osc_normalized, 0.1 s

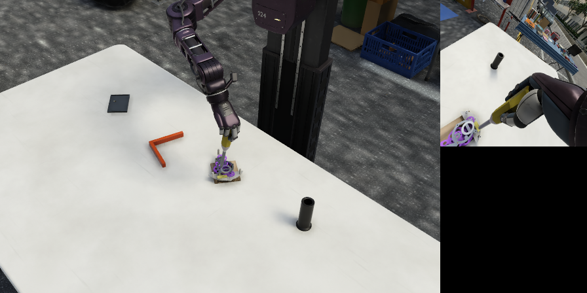R 519 137 236, -9 -8 -99, 35 93 -10, 21, tips 13 13 104, 20 45 106, 6 47 106, -8 36 47, -18 35 42. Base. Camera 1407 779 1164, -59 -45 -66, -61 79 1

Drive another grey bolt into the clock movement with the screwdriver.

[-0.003, -0.026, -0.004, -0.001, 0.016, -0.007, 0.84, 0.000, 0.000, 0.000, 0.000, 0.000, 0.000, 0.000, 0.000, 0.000, 0.000, 0.000, 0.000, 0.000, 0.000, 0.000, 0.000, 0.000, 0.000]
